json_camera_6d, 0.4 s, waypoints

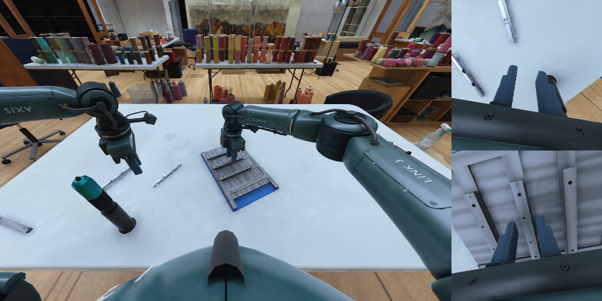R 24 28 635, -1 74 67, 46 60 -66, 27. L -269 48 456, 0 74 67, 46 59 -66, 27. Base. Head 0 42. Camera 492, 0 -74 -67
{"right": {"position": [0.024, 0.028, 0.635], "rotation": [0.889, -0.301, 0.344, 0.457, 0.598, -0.658], "gripper": 0.027}, "left": {"position": [-0.269, 0.048, 0.456], "rotation": [0.890, -0.305, 0.339, 0.456, 0.595, -0.662], "gripper": 0.027}, "base": [0.000, 0.000, 0.000], "head": [0.001, 0.732]}

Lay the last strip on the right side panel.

{"right": {"position": [0.033, 0.007, 0.622], "rotation": [0.889, -0.300, 0.345, 0.457, 0.598, -0.659], "gripper": 0.027}, "left": {"position": [-0.269, 0.048, 0.456], "rotation": [0.890, -0.305, 0.339, 0.456, 0.595, -0.662], "gripper": 0.027}, "base": [0.000, 0.000, 0.000], "head": [0.002, 0.732]}
